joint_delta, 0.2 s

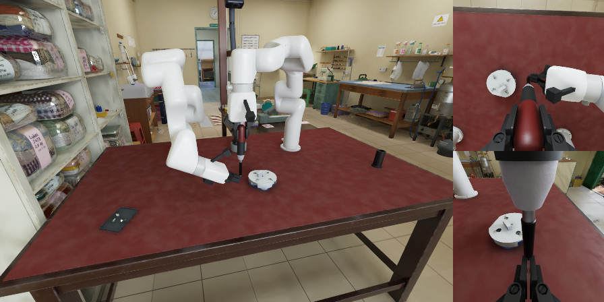R joints -18 20 19 136 74 60 -151, 457 -143 79, 0 89 -46, 100 0 0, 3. L joints 46 25 3 76 -1 79 51, 458 -117 277, 0 0 -100, 3 -100 0, 31. Camera 1170 -324 527, -89 19 -41, 21 98 -2

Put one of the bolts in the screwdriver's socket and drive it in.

R499499500500499503500499 L492501514498490501411469
